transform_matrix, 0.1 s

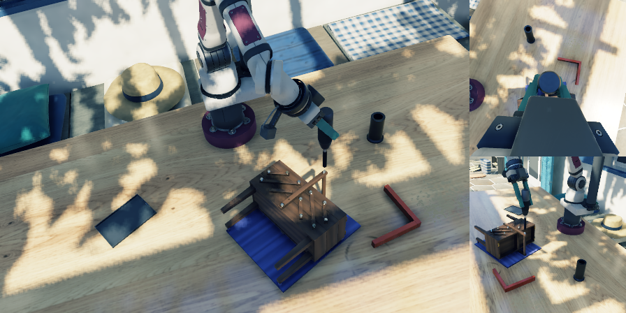R 360 178 273, -13 51 -85, 97 25 0, 32. Camera 971 -83 947, -67 5 -74, 24 96 -14
matrix: -0.210 0.969 -0.129 0.360 0.822 0.246 0.514 0.178 0.530 0.002 -0.848 0.273; gripper: 0.032

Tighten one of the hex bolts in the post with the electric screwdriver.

matrix: -0.205 0.971 -0.127 0.361 0.822 0.241 0.516 0.176 0.531 0.001 -0.847 0.264; gripper: 0.000
